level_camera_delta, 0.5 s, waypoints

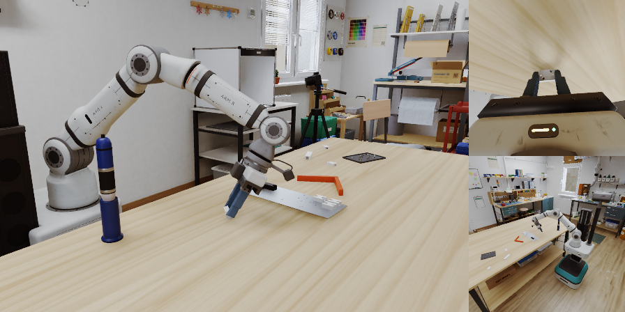R -9 358 844, -48 87 -9, 18 0 -98, 31. Base. Camera 1147, 0 25 97, 100 0 0

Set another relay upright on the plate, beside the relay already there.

R500510501495500530493 B500500500
